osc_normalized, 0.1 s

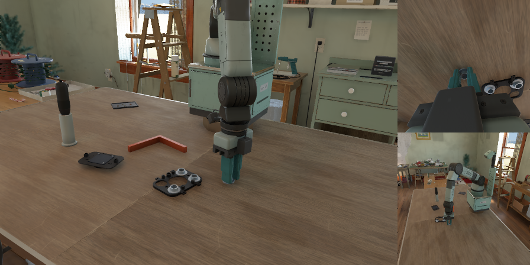R 389 200 25, 0 0 -100, 97 -26 0, 19. Camera 1023 478 414, -80 -48 -37, -52 85 3

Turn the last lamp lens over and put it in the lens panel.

[0.024, -0.034, 0.044, -0.013, 0.005, -0.007, 0.69]
